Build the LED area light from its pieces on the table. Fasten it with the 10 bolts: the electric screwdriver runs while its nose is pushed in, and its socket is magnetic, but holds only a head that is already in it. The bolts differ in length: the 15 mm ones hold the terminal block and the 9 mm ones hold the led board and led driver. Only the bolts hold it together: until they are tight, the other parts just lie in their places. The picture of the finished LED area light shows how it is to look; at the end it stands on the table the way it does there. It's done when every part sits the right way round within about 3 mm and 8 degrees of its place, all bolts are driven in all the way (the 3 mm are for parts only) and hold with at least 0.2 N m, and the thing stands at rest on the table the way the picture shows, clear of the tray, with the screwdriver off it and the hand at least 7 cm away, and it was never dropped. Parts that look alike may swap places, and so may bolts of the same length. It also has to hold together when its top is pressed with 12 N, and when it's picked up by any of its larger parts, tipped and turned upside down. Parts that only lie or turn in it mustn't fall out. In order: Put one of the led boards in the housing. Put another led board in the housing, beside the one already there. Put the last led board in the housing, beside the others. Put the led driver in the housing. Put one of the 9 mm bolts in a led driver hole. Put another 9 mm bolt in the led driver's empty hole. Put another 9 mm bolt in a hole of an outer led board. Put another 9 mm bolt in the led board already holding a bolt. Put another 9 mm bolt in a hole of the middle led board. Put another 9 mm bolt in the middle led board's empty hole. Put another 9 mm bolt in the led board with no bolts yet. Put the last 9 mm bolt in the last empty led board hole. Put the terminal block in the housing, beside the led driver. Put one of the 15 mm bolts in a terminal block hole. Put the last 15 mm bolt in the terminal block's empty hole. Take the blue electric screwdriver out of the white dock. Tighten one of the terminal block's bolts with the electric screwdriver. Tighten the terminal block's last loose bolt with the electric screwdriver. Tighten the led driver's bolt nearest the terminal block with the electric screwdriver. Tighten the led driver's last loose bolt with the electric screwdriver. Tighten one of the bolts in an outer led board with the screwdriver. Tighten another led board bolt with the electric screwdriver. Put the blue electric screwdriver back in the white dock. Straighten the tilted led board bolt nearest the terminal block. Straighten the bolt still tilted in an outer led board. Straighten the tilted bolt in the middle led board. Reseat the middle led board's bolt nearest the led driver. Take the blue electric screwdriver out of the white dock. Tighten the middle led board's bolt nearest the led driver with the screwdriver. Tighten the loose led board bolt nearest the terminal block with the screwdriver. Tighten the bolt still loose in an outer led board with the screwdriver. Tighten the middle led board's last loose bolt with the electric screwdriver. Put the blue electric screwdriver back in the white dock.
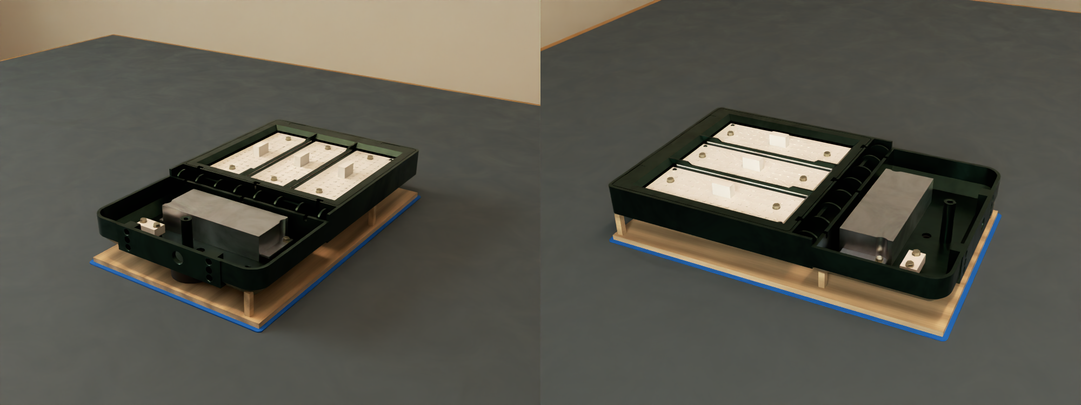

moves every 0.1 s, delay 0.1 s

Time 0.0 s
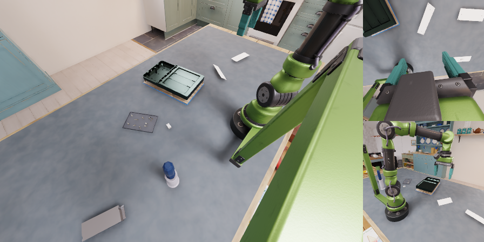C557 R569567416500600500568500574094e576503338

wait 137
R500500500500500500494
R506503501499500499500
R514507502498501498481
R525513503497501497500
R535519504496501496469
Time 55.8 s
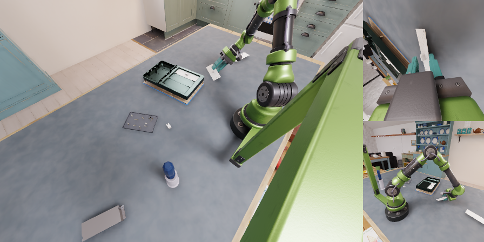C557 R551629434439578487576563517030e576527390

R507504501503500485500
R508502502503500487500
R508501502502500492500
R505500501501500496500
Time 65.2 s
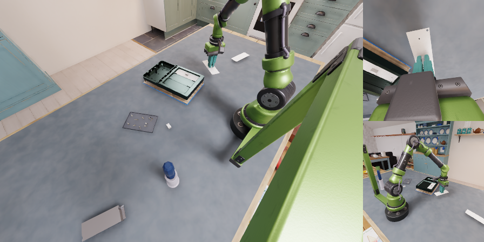C557 R541617429500600501594500534007e550515367

R464471479500485500500
R460481475500483500500
R457491472500482500500
R457500472500482500500
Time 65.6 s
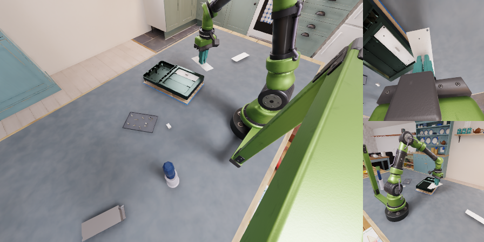C557 R522606417500600501582500558007e551510356

R458506473500482500500
R459511473499481500500
R461513474499482500500e482506495
R470516479500487500500
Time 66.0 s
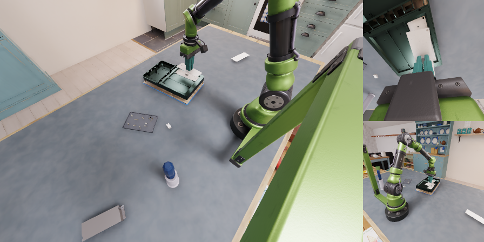C557 R507609407500600500565500576007e547511354

R480518486500491501500
R489519493500495501500
R496516497
R499509499
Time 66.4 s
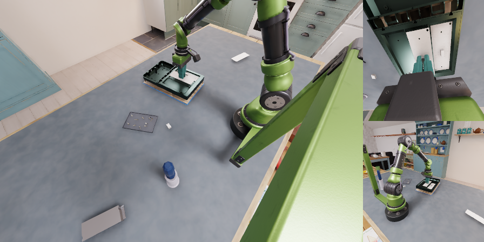C557 R499617402500600500556500583007e541514354

hold
hold
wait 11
R500502500
R500504500500500501500
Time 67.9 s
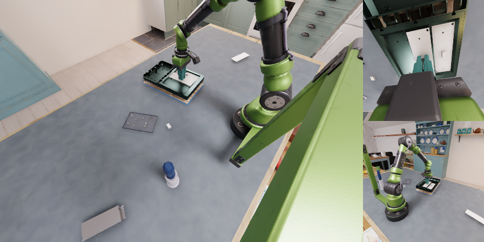C557 R499618402500600500556500583007e540515354

R500505500500500502500
R500505500
R500505500
R500504500
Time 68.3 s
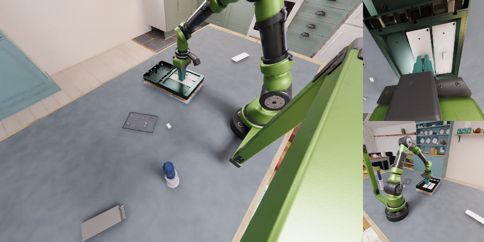C557 R499620402498600500556501583007e540515355

R500503500
hold
hold
hold
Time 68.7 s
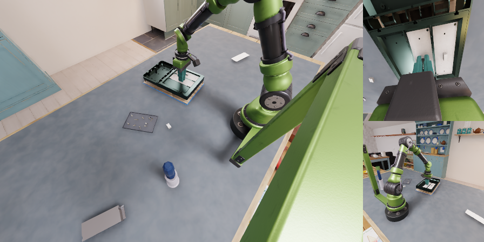C557 R499621402499600500556501583007e540516355

hold
hold
R501502501501500500514
R501502501501500500509
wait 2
R500501500
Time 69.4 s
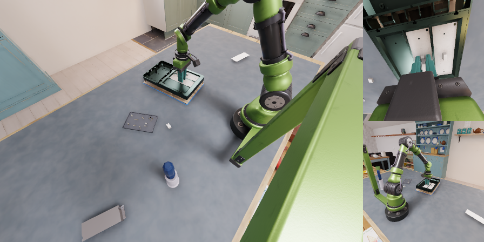C557 R499621402499600501556500583016e539516355

hold
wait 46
R500498500
R500491500
R502485502500500500503
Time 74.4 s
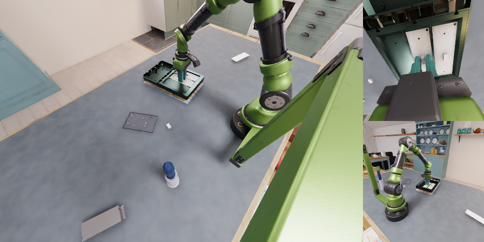C557 R499621402499600501556500583016e540516355

R512483509500501501503
R523483518501503501494
R533486527501504501500
R538489531501504501489
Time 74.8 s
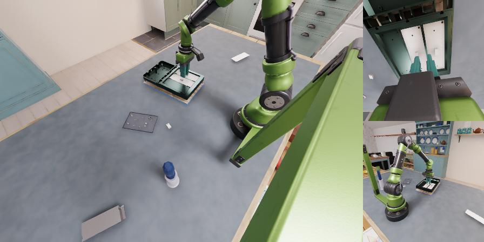C557 R504614406497600502558500582019e545513354

R540493532502504501500
R539496532502504501500
R539496533502505501500
R540495535502505501494
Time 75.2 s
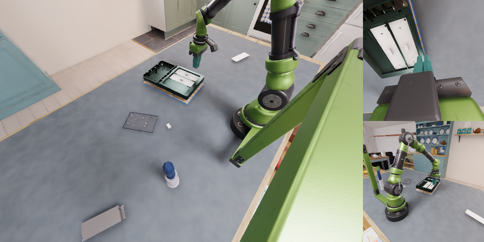C557 R521611419496600504562499578006e551511358

R542496534502504501500
R542497532502504501500
R540498532502505502500
R539499532502505502500
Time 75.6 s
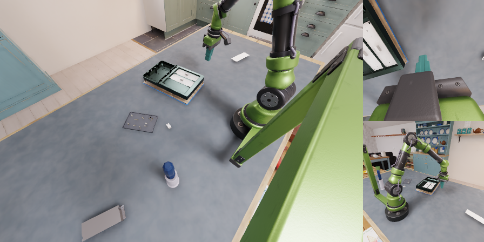C557 R539609433494600507568499574000e556512364

R541499533502505501500
R543499535502504501500
R542501534502504502500
R541504533502504502500
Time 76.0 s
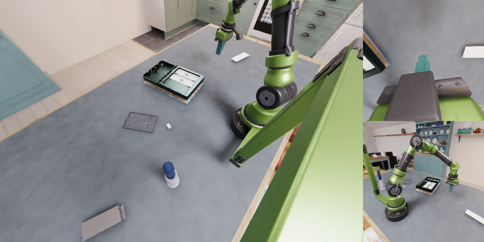C557 R559609449492599510573499568000e562517376

R540506533502505501500e510517526
R540508533502505501500
R541508532502504502500
R542508531502504502500
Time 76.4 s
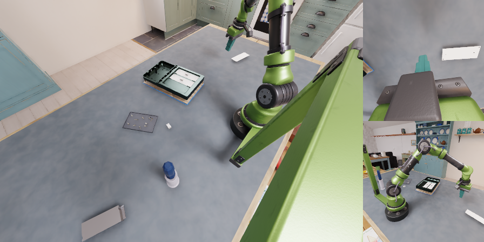C557 R574611462491599513577499564000e566523384

R542508531502505501500
R540509532502505501500
R534511529502504502500
R527513523502503502500
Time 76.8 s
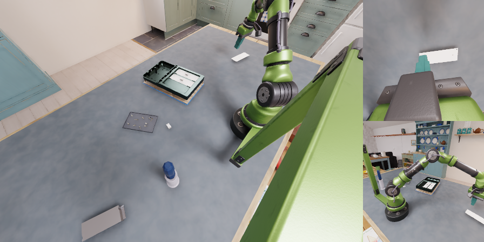C557 R592615475489598515581500558000e576534396

R516515514
R506515506
R501510502
hold
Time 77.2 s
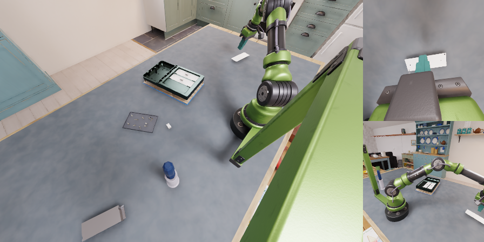C557 R600621481488598517583501556000e582542401

hold
hold
hold
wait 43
R499504500
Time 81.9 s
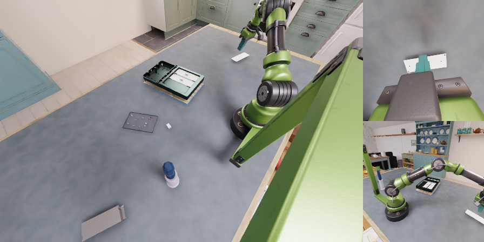C557 R600622481488598517583500556000e582543401

R498511501
R498515501
R499515501
R500513501
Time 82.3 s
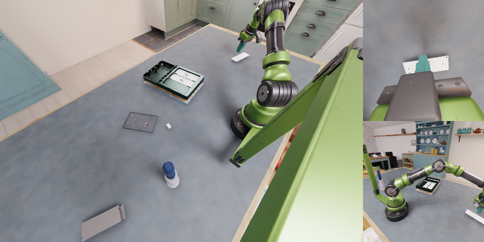C557 R600626482488598517583500556000e582544402

R500511501
R500509502
R499508502
R498506502
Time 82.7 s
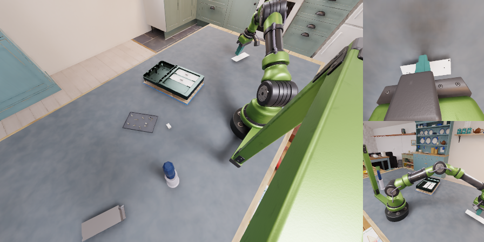C557 R599631482488598517583500556000e582547404

hold
hold
hold
hold
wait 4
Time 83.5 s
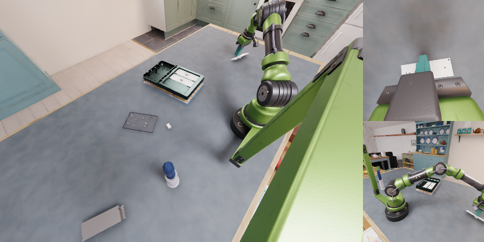C557 R599632483488598517583500556000e582548404

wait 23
R500498500
R501491499500501500500
R502485498501504501514
R502486496503512503508
R502488494506520505515
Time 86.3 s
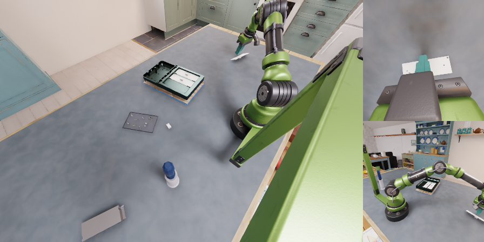C557 R600628482488597519585500552000e582543402

R502490494507525507500e492477486
R502490494507527509509
R502489494507528511500
R502488493508527513505
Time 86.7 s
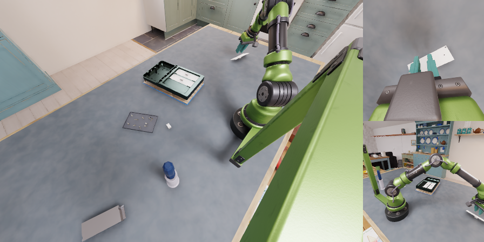C557 R600624480487594532597506523023e579536397

R502488493508527514500
R503488493507526514504
R503488494507525515500
R503489494507525516500
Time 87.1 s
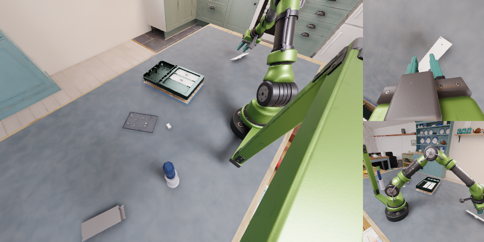C557 R601619477485586548596525484032e580527390

R502490494507525517500
R503489493507524518500
R503488493507523519500e505489486
R502489493507522520500e499492490
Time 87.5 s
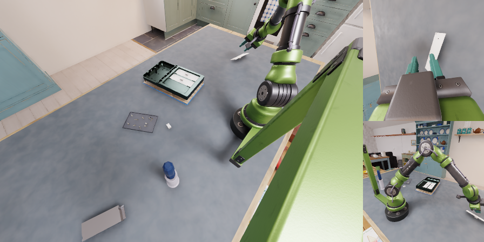C557 R602614474486577563575550456032e584521384

R502493493507520520500
R502499495506516517500
R501508497504510511500
R501512498502505505500
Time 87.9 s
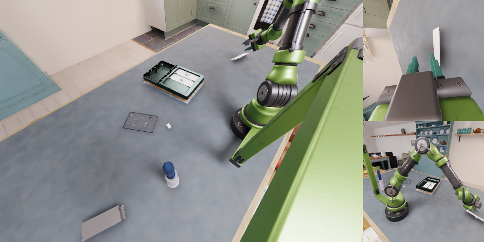C557 R603611471486566574543572445032e584519380

R501508499
hold
hold
hold
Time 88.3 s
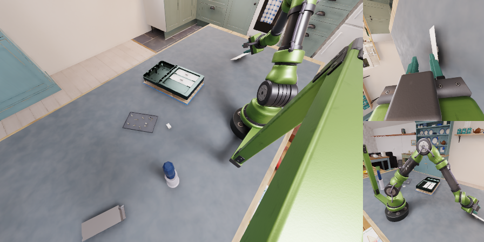C557 R604614471487564576537574444032e584520382

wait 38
R500503500
R500511499
R500518499
R502522500
